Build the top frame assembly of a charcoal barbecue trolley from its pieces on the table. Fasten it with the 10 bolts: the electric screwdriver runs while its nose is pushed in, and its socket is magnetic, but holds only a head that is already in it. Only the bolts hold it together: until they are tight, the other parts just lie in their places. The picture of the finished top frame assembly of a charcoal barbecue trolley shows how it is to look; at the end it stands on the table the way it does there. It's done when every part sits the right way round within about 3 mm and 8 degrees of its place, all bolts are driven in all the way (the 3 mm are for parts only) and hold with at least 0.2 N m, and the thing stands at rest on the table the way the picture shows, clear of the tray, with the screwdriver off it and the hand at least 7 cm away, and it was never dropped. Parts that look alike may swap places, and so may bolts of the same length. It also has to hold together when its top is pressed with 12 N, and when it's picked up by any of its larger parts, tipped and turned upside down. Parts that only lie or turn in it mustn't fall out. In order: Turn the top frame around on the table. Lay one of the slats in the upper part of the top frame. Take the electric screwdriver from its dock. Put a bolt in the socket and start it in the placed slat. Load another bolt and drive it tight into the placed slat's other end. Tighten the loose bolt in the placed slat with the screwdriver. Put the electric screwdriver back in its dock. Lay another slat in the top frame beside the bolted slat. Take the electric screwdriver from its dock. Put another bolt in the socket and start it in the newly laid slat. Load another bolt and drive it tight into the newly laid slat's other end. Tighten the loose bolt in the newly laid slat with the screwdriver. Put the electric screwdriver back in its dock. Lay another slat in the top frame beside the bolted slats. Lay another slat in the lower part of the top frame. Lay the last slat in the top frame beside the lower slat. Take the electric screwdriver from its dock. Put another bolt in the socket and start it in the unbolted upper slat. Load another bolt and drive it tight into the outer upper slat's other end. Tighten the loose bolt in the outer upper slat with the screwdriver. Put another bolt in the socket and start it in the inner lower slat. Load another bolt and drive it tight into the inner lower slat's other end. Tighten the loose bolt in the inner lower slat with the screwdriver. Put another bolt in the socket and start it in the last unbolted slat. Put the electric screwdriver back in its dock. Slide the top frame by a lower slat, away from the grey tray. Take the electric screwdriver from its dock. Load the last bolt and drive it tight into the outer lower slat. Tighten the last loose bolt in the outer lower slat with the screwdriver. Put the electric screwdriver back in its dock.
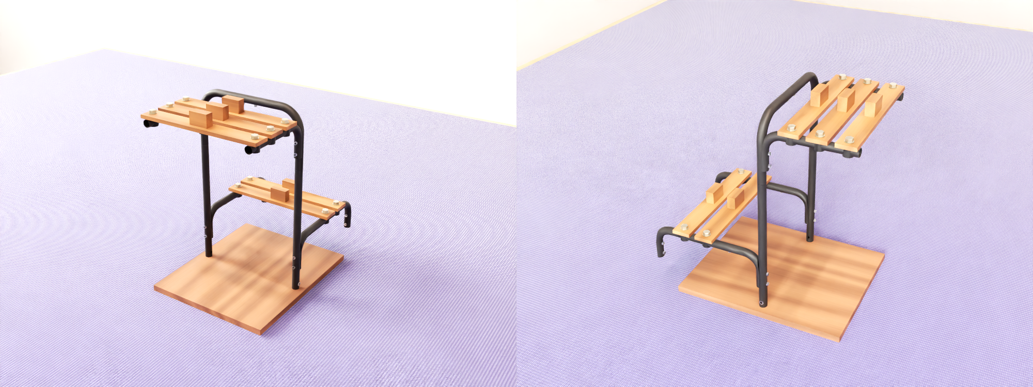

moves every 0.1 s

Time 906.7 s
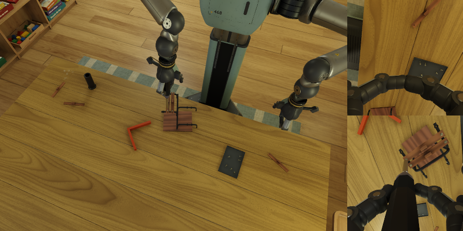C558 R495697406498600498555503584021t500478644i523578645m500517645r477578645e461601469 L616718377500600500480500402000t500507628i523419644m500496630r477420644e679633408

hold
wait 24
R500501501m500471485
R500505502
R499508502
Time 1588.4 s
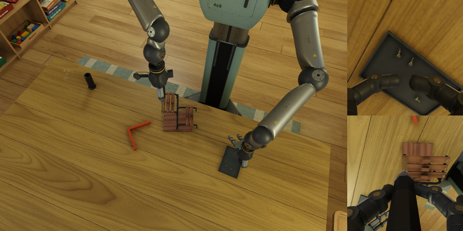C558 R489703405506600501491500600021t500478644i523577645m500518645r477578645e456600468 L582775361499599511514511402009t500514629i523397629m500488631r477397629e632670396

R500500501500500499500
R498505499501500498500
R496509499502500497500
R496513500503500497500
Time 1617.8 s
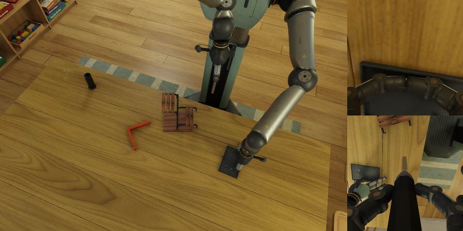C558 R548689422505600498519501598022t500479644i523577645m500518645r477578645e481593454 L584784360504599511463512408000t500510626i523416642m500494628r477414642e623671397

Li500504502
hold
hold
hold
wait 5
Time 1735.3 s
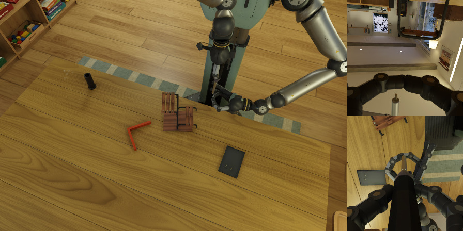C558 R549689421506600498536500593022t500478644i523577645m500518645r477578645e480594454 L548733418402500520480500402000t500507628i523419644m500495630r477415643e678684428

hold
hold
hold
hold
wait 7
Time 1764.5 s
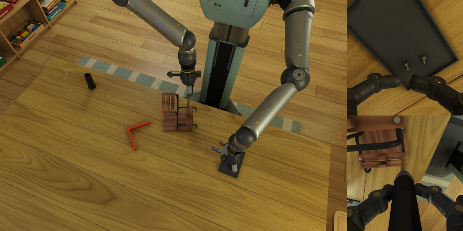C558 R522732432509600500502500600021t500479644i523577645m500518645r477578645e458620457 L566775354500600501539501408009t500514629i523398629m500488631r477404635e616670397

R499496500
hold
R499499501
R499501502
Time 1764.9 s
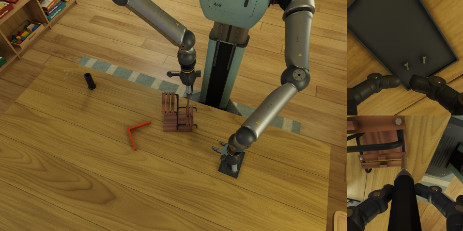C558 R521731431509600500502499600021t500479644i523577645m500518645r477578645e458620457 L566775354500600501539501408009t500514629i523398629m500488631r477404635e616670397

R499501501
R500500501
hold
hold
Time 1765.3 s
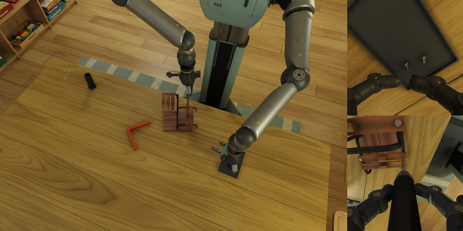C558 R521732432509600500502499600021t500479644i523577645m500518645r477578645e458620457 L566775354500600501539501408009t500514629i523398629m500488631r477404635e616670397

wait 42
R500500501
R500501501
R500503501
R500504502
R501504502
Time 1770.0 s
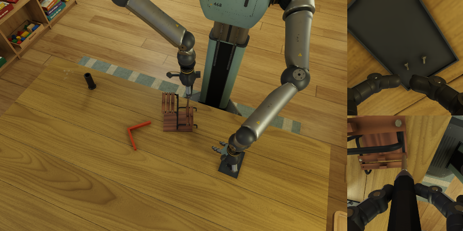C558 R521733432509600500502500600021t500479644i523577645m500518645r477578645e458621457 L566775354500600501539501408009t500514629i523398629m500488631r477404635e616670397

hold
R500503501
hold
hold
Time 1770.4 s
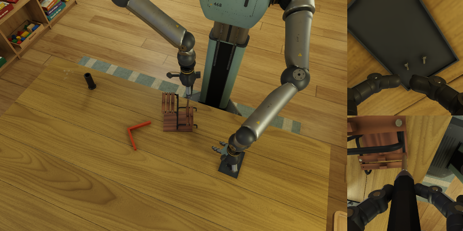C558 R521733431509600500502500600021t500479644i523577645m500518645r477578645e458621457 L566775354500600501539501408009t500514629i523398629m500488631r477404635e615670397

hold
hold
hold
hold
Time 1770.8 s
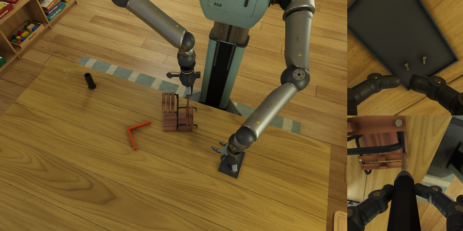C558 R521733431509600500502500600021t500479644i523577645m500518645r477578645e458621457 L566775354500600501539501408009t500514629i523398629m500488631r477404635e615670397

hold
hold
hold
R500501502
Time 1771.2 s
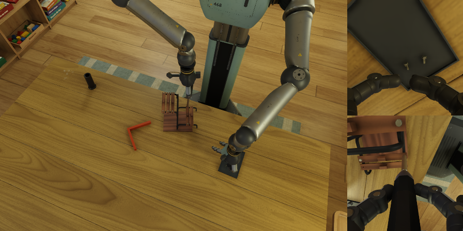C558 R521733431509600500502500600021t500479644i523577645m500518645r477578645e458621457 L566775354500600501539501408009t500514629i523398629m500488631r477404635e615670397

R500499502
R500498502
hold
hold
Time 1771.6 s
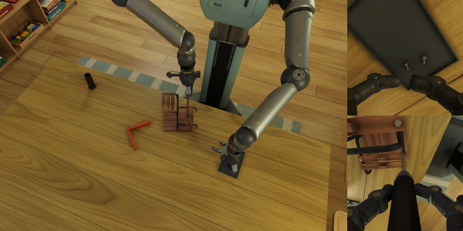C558 R521732432509600500502500600021t500478644i523577645m500517645r477578645e458621457 L566775354500600501539501408009t500514629i523398629m500488631r477404635e616670397

hold
hold
hold
hold
hold
hold
hold
hold
Rm500471486
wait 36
R501501502
R502504503499500501500
R504507504497500502500
R504510505497500503500
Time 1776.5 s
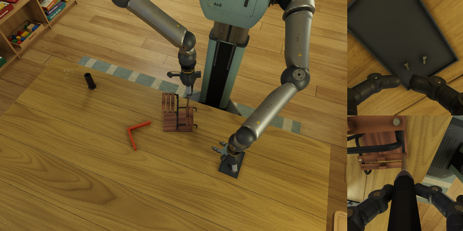C558 R522734432508600498502502600021t500479644i523577645m500518645r477578645e458621457 L566775354500600501539501408009t500514629i523398629m500488631r477404635e616670397

R503511505497500503500
R502514505497500503500
R501517504497500503500t500520492
R500517503m500471487
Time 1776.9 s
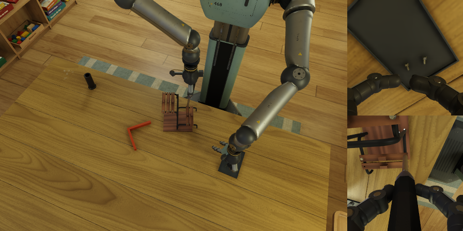C558 R523734433503600493501507600021t500480644i523577645m500518644r477578645e461622454 L567775354500600500539501408009t500514629i523398629m500488631r477404635e615670397

R498517502
R497517501501500500500
R497517502
hold
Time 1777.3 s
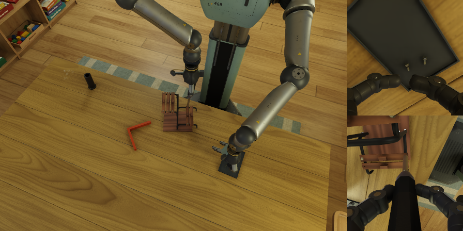C558 R523735433503600492501507600021t500480643i523577645m500519644r477578645e462622454 L567775354500600500539501408009t500514629i523398629m500488631r477404635e615670397

hold
R497517502
hold
hold
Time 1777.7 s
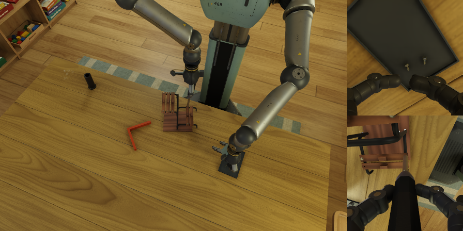C558 R523735433503600492501507600021t500480643i523577645m500519644r477578645e462622454 L567775354500600500539501408009t500514629i523398629m500488631r477404635e615670397

R497517502
hold
hold
hold
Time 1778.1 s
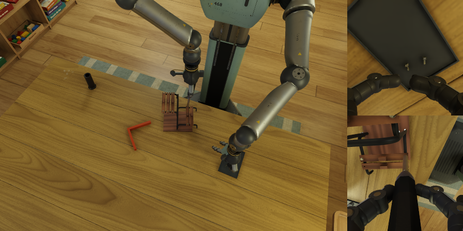C558 R523735433503600493501507600021t500480643i523577645m500519644r477578645e462622454 L567775354500600500539501408009t500514629i523398629m500488631r477404635e615670397

hold
hold
hold
hold
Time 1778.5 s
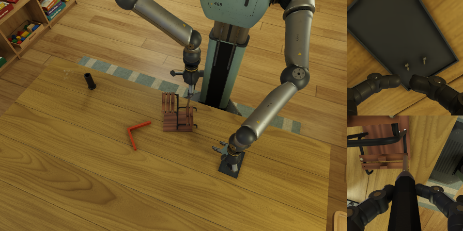C558 R523735433503600493501507600021t500480643i523577645m500519644r477578645e462622454 L567775354500600500539501408009t500514629i523398629m500488631r477404635e615670397

hold
hold
hold
hold
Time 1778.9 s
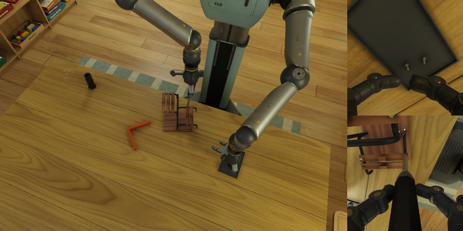C558 R523735433503600493501507600021t500480643i523577645m500519644r477578645e462622454 L567775354500600500539501408009t500514629i523398629m500488631r477404635e615670397

hold
hold
hold
hold
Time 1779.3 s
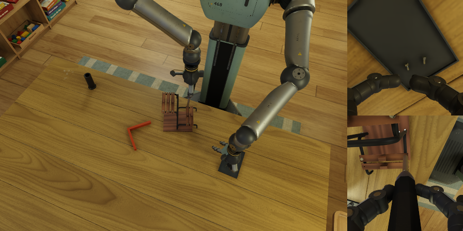C558 R523735433503600493501507600021t500480644i523577645m500519644r477578645e462622454 L567775354500600500539501408009t500514629i523398629m500488631r477404635e615670397

hold
hold
hold
hold
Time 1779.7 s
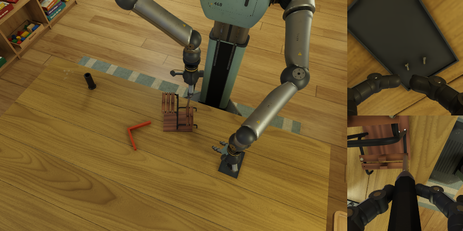C558 R523735433503600493501507600021t500480644i523577645m500519644r477578645e462622454 L567775354500600500539501408009t500514629i523398629m500488631r477404635e615670397

hold
hold
hold
hold
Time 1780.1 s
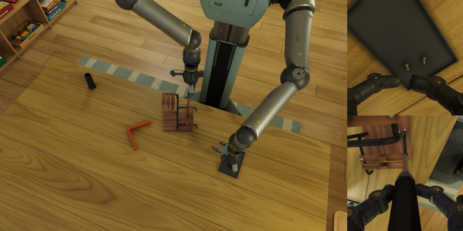C558 R523735433503600492501507600021t500480644i523577645m500519644r477578645e462622454 L567775354500600500539501408009t500514629i523398629m500488631r477404635e615670397

hold
hold
hold
hold
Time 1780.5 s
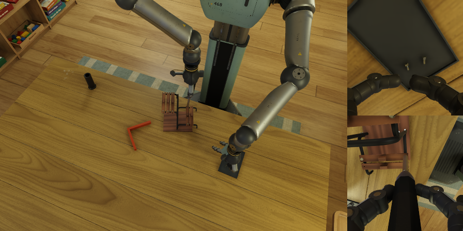C558 R523735433503600492501507600021t500480644i523577645m500519644r477578645e462622454 L567775354500600500539501408009t500514629i523398629m500488631r477404635e615670397

hold
hold
hold
hold
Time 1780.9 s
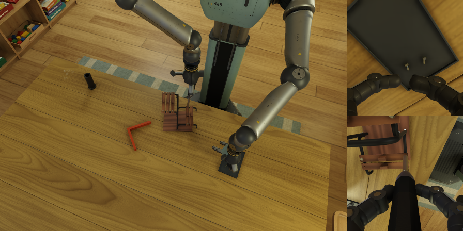C558 R523735433503600492501507600021t500480644i523577645m500519644r477578645e462622454 L567775354500600500539501408009t500514629i523398629m500488631r477404635e615670397

hold
hold
hold
hold
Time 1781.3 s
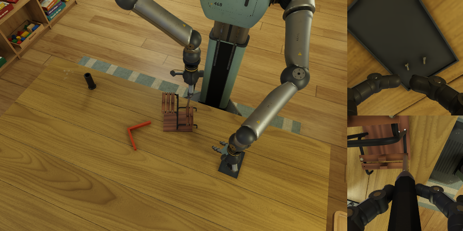C558 R523735433503600492501508600021t500480644i523577645m500519644r477578645e462622454 L567775354500600500539501408009t500514629i523398629m500488631r477404635e615670397

hold
hold
hold
hold
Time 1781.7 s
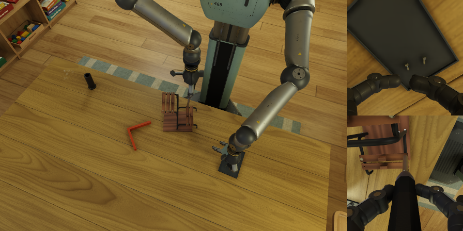C558 R523735433503600492501508600021t500480644i523577645m500519644r477578645e462622454 L567775354500600500539501408009t500514629i523398629m500488631r477404635e615670397

hold
hold
hold
R498513503
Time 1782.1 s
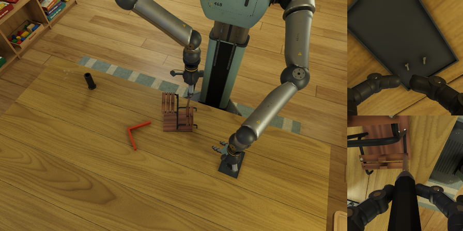C558 R523735433503600492501508600021t500480644i523577645m500519644r477578645e462622454 L567775354500600500539501408009t500514629i523398629m500488631r477404635e615670397

R498509504
R498504504
R499499504
R499497502503500499500e501496500
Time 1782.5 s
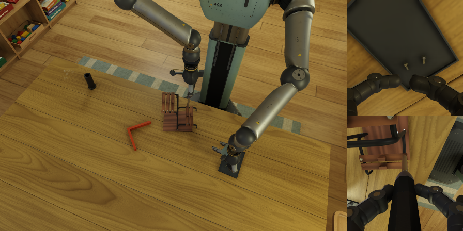C558 R523734434503600493501507600022t500479644i523577645m500518645r477578645e461622454 L566775354500600501539501408009t500514629i523398629m500488631r477404635e615670397

R497498496507500498500
R495500491510500497500
R494501488512501496500
R494501487512501496500
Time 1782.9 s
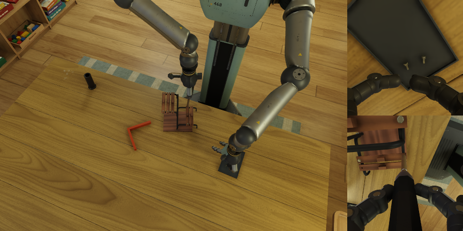C558 R522733430508600505502495600022t500479644i523577645m500518645r477578645e461621454 L567775354500600501539501408009t500514629i523398629m500488631r477404635e615669397

R494502487512500496500
R495502488512500496500
R495503488512500496500
R495504487511500496500
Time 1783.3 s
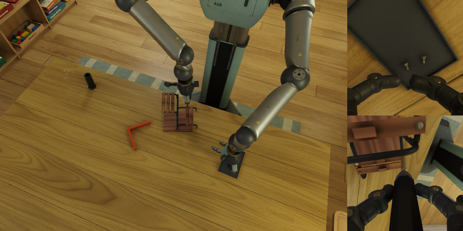C558 R519734424514597522501477597022t500479644i523577645m500518645r477578645e464623452 L566775354500600501539501408009t500514629i523398629m500488631r477404635e615669397

R494504487511500496500
R495505487512500496500
R495506488512500496500
R496504490509500496500
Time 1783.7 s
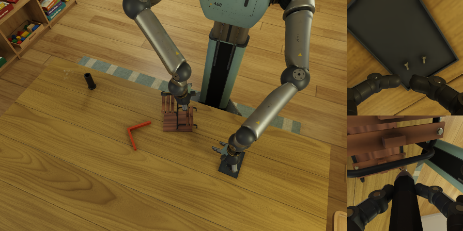C558 R517736418520590539499461592022t500479644i523577645m500518645r477578645e472628446 L566775354500600501539501408009t500514629i523398629m500488631r477404635e615669397

R498501496
R500496499
R500491499m500470486
R500485498498500501500
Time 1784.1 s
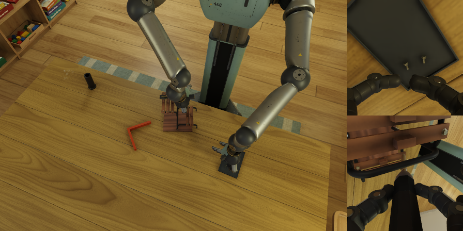C558 R517735417522588542498457590022t500479644i523577645m500518645r477578645e474628445 L566775354500600501539501408009t500514629i523398629m500488631r477404635e616669397

R500479496496500501500
R501475492492500503500
R504474487485500505500
R506479484480501506500
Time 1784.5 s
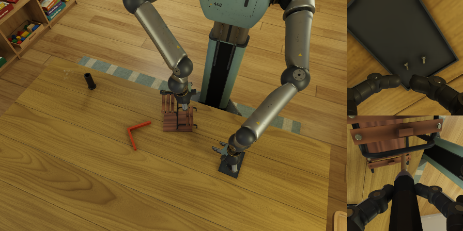C558 R517726412518594530500469595022t500479644i523577645m500518645r477578645e470620448 L566775354500600501539501408009t500514629i523398629m500488631r477404635e616669397

R507489483479501506500
R506499485482500505500e498493504
R505503489487500503500
R503504495492500502500
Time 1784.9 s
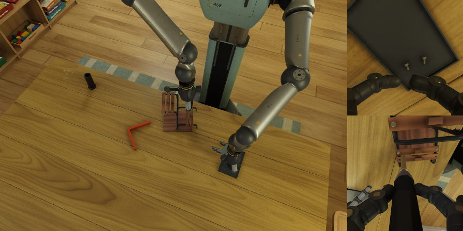C558 R520724405511599505502495600022t500479644i523577645m500518645r477578645e468616451 L566775354500600501539501408009t500514629i523398629m500488631r477404635e616670397

R501503498m500470485
hold
R501500501
hold
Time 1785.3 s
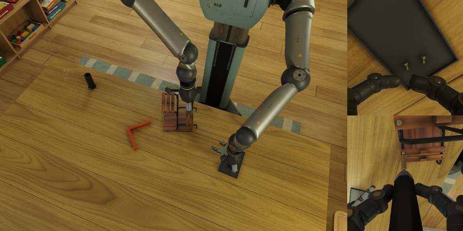C558 R520726404510599502502498600022t500479644i523577645m500518645r477578645e468617450 L566775354500600501539501408009t500514629i523398629m500488631r477404635e616670397

hold
R500499501
hold
hold
hold
hold
hold
hold
hold
hold
hold
hold
hold
hold
Rt500520492
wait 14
Rm500470484
hold
hold
hold
R500498502500504500500
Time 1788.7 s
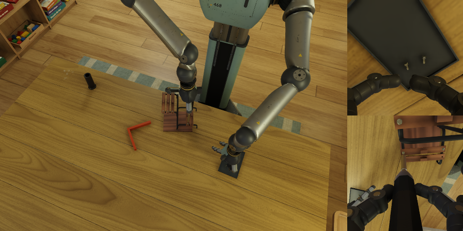C558 R520726404510599502502498600022t500479644i523577645m500518645r477578645e468617450 L566775354500600501539501408009t500514629i523398629m500488631r477404635e616670397

R500498502500509500500
R500498502500516500500
R500499502500521500500
R499499502500524500500
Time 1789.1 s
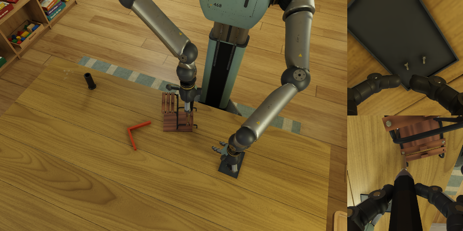C558 R520726405510600500524498597022t500479644i523577645m500518645r477578645e466619451 L566775354500600501539501408009t500514629i523398629m500488631r477404635e616670397

R499498502500524500500
R500499502500520500500
R500500502500515500500
R500500501500509500500
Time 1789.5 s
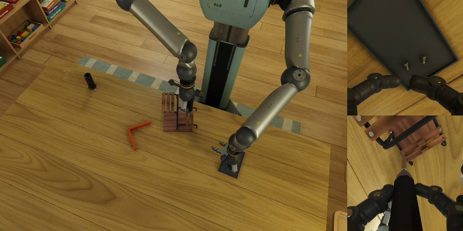C558 R520726405509600497552498586022t500479644i523577645m500518645r477578645e464622452 L566775354500600501539501408009t500514629i523398629m500488631r477404635e616670397

R500500501500504500500
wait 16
Rm500469484
hold
hold
hold
hold
hold
hold
hold
hold
hold
Rt500519493
hold
hold
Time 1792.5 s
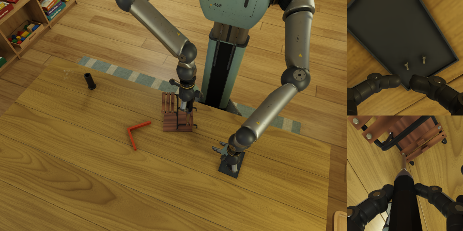C558 R520727405509600497555497584022t500478644i523577645m500518645r477578645e464622452 L566775354500600501539501408009t500514629i523398629m500488631r477404635e616670397

Rt500520492
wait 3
R500501501
R500505501
R500508502
R500508502e503504497
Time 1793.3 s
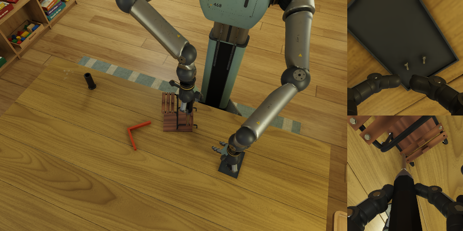C558 R520729405509600497555497584022t500478644i523577645m500518645r477578645e464624452 L566775354500600501539501408009t500514629i523398629m500488631r477404635e616670397

R500506501
R501503500
R501501501
R500500502
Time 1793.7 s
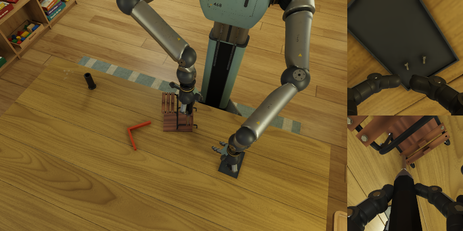C558 R520731404509600497555497584022t500478644i523577645m500518645r477578645e465625451 L566775354500600501539501408009t500514629i523398629m500488631r477404635e616670397

R500501502
R500501501
R500500501
hold
